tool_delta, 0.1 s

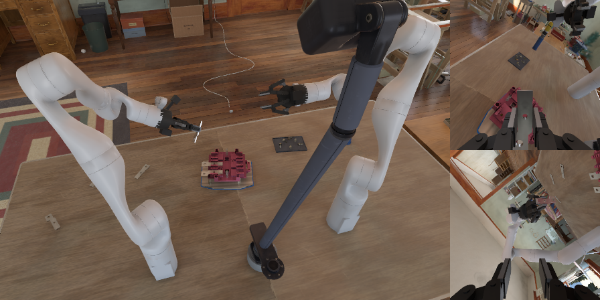R 143 640 887, -97 0 -25, 15 80 -58, 37. L -130 739 852, 83 52 20, 47 -47 -75, 19. Camera 989, -1 71 70, 100 1 0

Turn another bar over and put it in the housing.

R500504525500501480500 L527516498488515467495
